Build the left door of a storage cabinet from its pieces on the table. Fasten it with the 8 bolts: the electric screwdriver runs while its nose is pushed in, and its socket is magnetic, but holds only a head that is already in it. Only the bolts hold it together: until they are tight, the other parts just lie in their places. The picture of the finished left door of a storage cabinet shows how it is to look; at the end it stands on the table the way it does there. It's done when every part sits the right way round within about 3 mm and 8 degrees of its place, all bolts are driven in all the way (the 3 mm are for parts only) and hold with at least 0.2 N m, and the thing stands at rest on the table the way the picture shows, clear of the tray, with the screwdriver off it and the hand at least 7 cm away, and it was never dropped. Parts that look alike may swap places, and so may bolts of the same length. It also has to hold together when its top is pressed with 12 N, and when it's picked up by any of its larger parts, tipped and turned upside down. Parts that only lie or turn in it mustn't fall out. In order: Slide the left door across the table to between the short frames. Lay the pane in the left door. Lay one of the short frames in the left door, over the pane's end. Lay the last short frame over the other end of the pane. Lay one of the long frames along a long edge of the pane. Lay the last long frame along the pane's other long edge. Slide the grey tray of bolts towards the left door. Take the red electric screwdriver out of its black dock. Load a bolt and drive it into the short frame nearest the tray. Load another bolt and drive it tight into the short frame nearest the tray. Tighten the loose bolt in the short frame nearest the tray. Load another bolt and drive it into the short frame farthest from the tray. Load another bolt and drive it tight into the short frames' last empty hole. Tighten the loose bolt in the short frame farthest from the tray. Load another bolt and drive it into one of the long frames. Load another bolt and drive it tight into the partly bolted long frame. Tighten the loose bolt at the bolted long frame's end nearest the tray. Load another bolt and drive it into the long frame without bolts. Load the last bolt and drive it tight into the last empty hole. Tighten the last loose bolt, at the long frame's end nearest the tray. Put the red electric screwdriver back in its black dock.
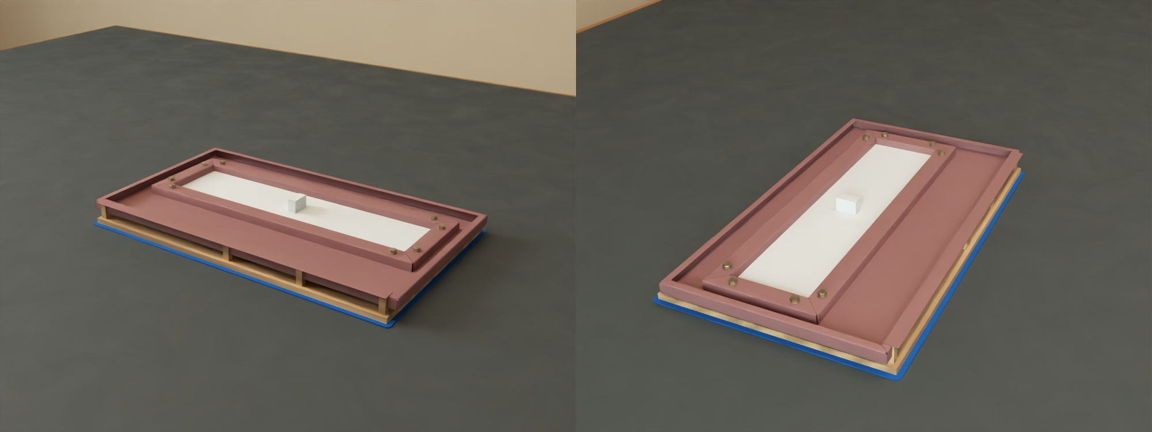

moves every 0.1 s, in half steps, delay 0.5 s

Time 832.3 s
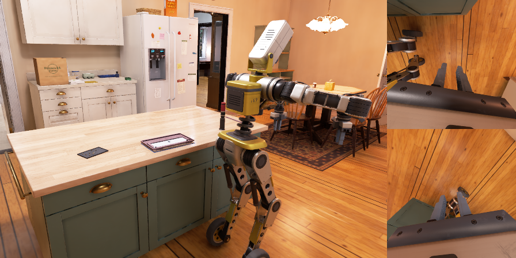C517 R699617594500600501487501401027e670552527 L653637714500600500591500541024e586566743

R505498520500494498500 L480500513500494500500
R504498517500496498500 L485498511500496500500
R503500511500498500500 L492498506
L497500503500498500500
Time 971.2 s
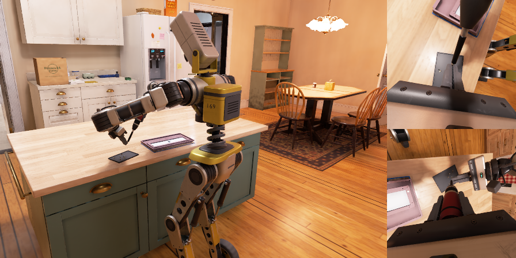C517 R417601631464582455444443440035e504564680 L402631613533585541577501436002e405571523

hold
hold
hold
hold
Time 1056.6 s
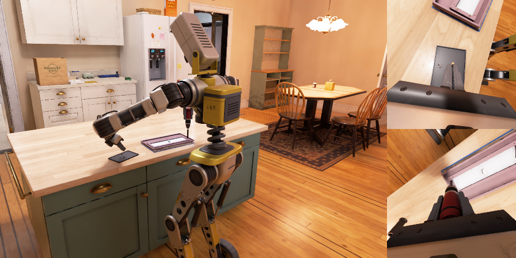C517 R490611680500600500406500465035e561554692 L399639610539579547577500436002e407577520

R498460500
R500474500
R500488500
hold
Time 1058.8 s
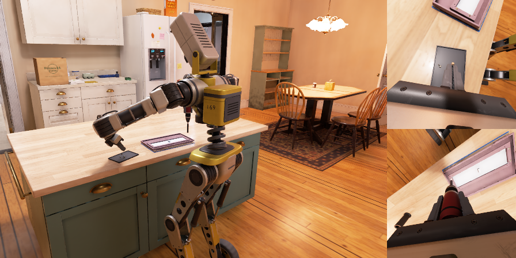C517 R489600680500600500407500464035e560551693 L399639610539579547577500436002e407577520

R418496442487474517500
R416496441489474518500e433510495
R416500439489476518500
R418500440489476518500
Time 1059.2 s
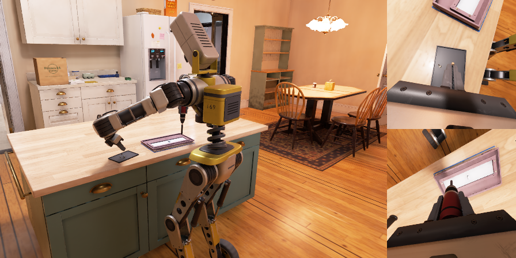C517 R479600673494600493411492454035e552552694 L399639610539579547577500436002e407576520

R418500442489476520500
R416500443489476520500
R416500443491478520500
R418498442492478523500
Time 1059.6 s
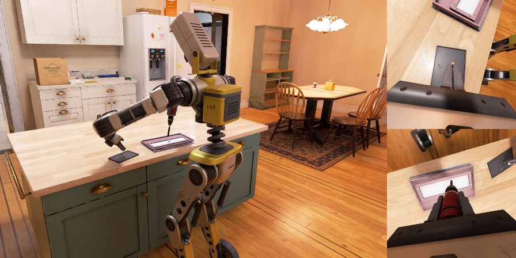C517 R458600659484597481425475438035e533556693 L399639610539579547577500436002e407576520

R421498445492478525500
R428498452492480523500
R434496458495482519500
R448494468496486515500
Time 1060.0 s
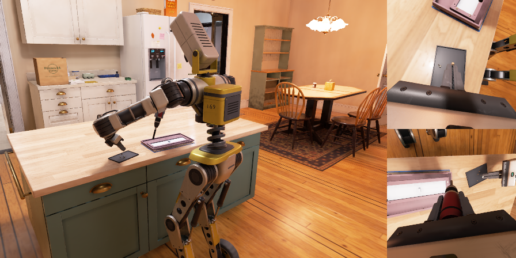C517 R442601647476592470440462429035e522559690 L399639610539580547577500436002e407576521

R466496481497492512500
R484498492
hold
hold
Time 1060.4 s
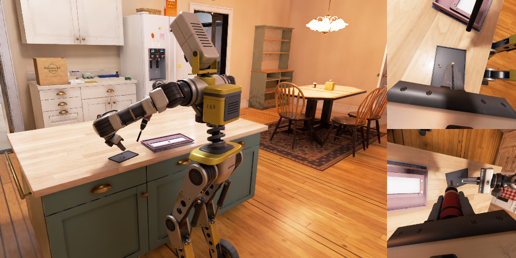C517 R425601635468586460460449424035e509564684 L399639610539579547577500436002e407576521

hold
hold
hold
hold
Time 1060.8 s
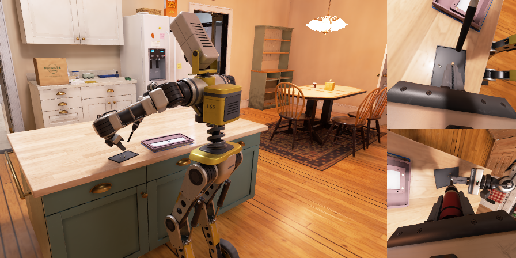C517 R417601630464582456469445422035e504565680 L399639610539579547577500436002e407576520

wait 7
L500498500
L503494503
R500498500500498502500 L507488506
L512482511
L513478514
L512480511
L508486508
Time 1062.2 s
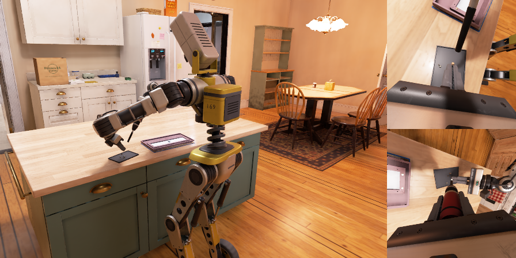C517 R417601630463582456469445422035e504565680 L399638610539579547577500436002e407576520

L505490503
R500496500499502498500 L504494501
R500496500495512495500 L501496502
R500498500490522489500 L501498504
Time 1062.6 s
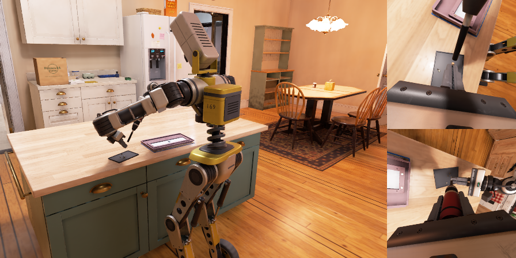C517 R417601630463582456470445422035e504565680 L402634612539580547577500436002e406575521

R500500500482536481500 L499498504
R500498500478548474500 L498498501
R500498500474554471500 L500496498
R500498500475556469500
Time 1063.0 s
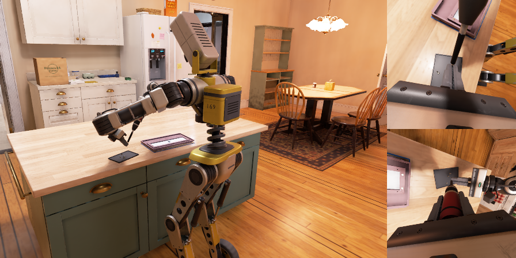C517 R417601630464582456468444423035e504565680 L403633613539580547577500436002e406574521

R500498500475558469500 L504496499
R500498500475558469500e499494504
R500498502473560470500 L503498503e496498501
R500498502474560471500 L501498504
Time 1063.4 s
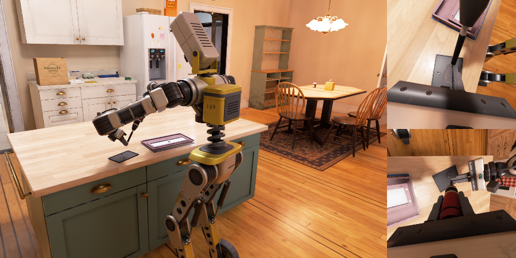C517 R416601630463582456439443445035e504565680 L403632614539580547577500436002e406574521

R498496500474558471500 L500496502
R499500498474558471500 L500498500
R499500498474558471500
R500498500474558471500
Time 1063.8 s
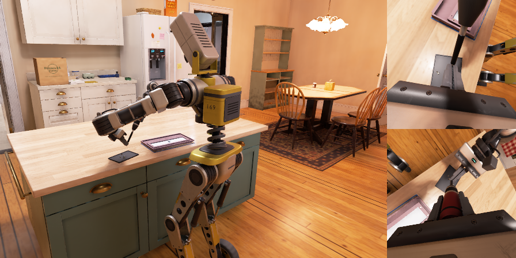C517 R417601630464582455411456490035e503565680 L403632613538580547577500436002e406574521

R500498500474556471500
R500498500476552473500
R500498500481542479500
R500498500487530484500
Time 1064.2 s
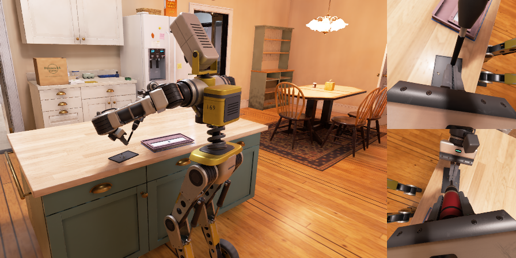C517 R416601630464582456409480537035e503565680 L403632614539580547577500436002e405574521

R500498500494516492500
hold
R500498500
hold
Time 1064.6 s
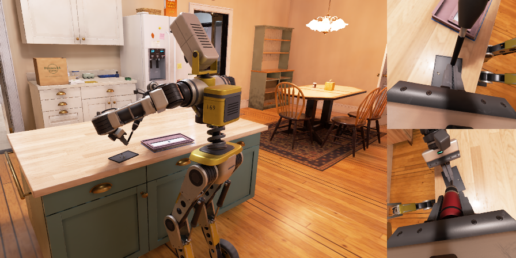C517 R417601630464582456431508572035e503565680 L403631614539579547577500436002e405574521

hold
hold
hold
hold
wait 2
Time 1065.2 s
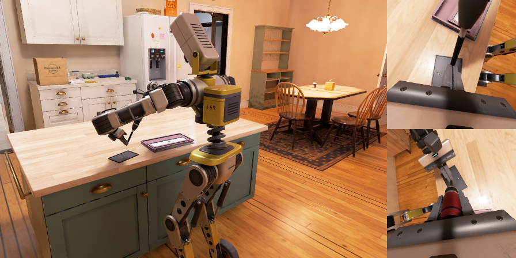C517 R416601630464582456439515578035e503565680 L403632614539579547577500436001e405574521

hold
hold
hold
hold
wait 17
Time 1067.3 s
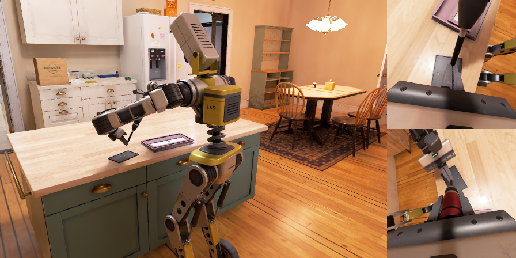C517 R416601630464582456439515578035e503565680 L403632614539579547577500436001e405574521

hold
hold
hold
hold
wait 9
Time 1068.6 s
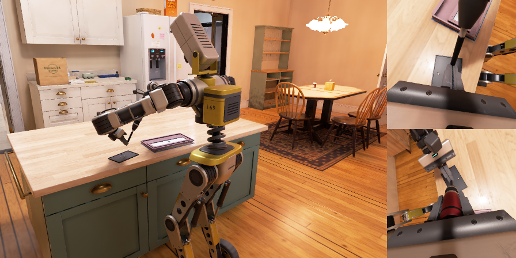C517 R416601630464582456439515578035e503565680 L403632614539579547577500436001e405574521

hold
hold
hold
L500502500500500500514
L500502500500500500508
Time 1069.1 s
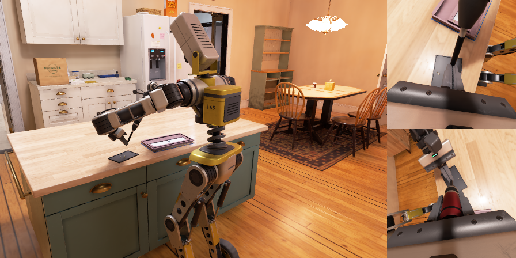C517 R416601630464582456439515578035e503565680 L403632614539579547577500436001e405574521

hold
hold
hold
hold
R501496502
